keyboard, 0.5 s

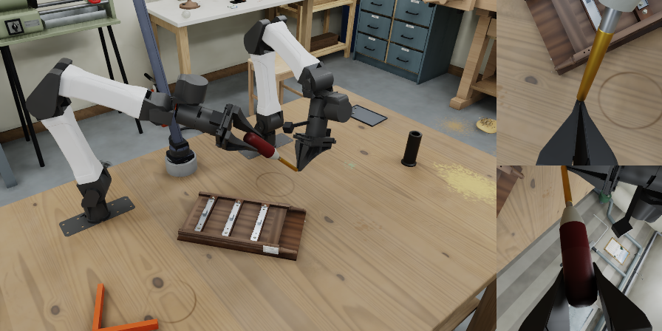R 8 549 882, 94 26 -20, 32 -62 72, 35. L 132 676 951, -14 91 -38, -63 21 75, 2. Camera 782, -1 58 82, 100 2 0

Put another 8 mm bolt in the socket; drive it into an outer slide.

R> x5 L> k1 q1 x2
